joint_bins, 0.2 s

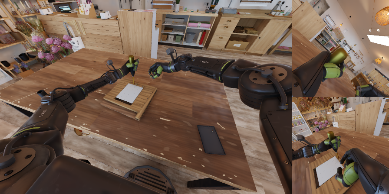R joints 102 0 -126 48 1 36 168, 597 152 186, -38 62 -68, 85 52 0, 4, tips 18 33 106, 18 61 108, 6 43 74, -10 40 66, -21 39 59. L joints 61 48 -71 64 27 27 132, 688 238 208, 32 -94 6, -93 -33 -14, 0, tips 36 -63 102, 20 -35 72, 5 -34 71, -9 -29 67, -21 -28 66. Torso joints 335. Base. Head 17 47. Camera 102 26 543, 65 20 -73, 29 -96 0

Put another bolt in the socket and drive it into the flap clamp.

128 128 128 129 128 128 128 11 128 128 128 128 128 128 128 128 128 128 128 128 128 128 128 129 129 128 129 128 127 128 1 128 128 128 128 128 128 128 128 128 128 128 128 128 128 128 128 128 128 128 128 128
